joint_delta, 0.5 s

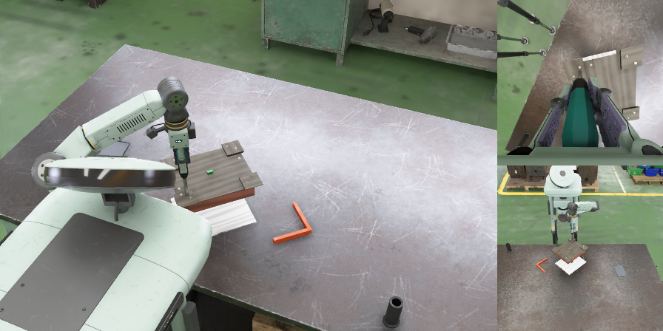R joints -82 113 55 114 52 108 -168, 552 91 326, 0 -1 -100, 86 51 0, 27. Torso joints 616. Base. Camera -470 -560 1448, 67 29 -69, 39 -92 -1

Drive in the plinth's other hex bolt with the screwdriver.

R501509493483493510506474
